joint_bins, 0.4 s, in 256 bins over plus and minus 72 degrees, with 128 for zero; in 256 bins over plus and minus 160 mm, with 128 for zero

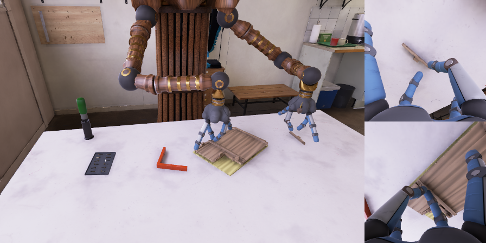R joints 23 56 -85 96 57 -97 37, 623 26 55, 0 0 -100, 84 54 0, 0, tips 0 -7 178, 128 0 171, 0 8 179, -126 0 172. L joints 79 57 -90 102 57 -96 112, 595 488 50, 0 0 -100, 1 -100 0, 26, tips 0 23 179, 146 0 157, 0 -23 179, -143 0 160. Torso joints 336. Base. Camera 1467 -303 629, -86 17 -48, 19 98 1

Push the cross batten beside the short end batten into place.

128 127 127 127 127 129 127 0 128 128 128 124 128 130 128 128 128 132 128 130 128 128 128 128 128 128 128 33 128 128 128 128 128 128 128 128 128 128 128 128 128 128 128 128
